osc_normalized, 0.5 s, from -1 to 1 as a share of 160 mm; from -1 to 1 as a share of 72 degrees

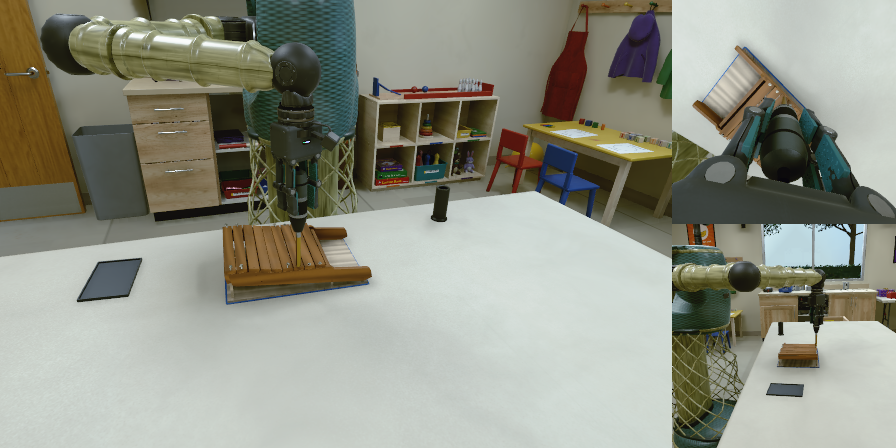R 745 -8 211, 0 -1 -100, 63 -78 0, 35. Base. Camera 1463 4 517, -89 8 -45, 8 100 2

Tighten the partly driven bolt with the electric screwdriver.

[-0.007, -0.013, -0.009, 0.000, 0.000, 0.000, 0.55, 0.000, 0.000, 0.000]
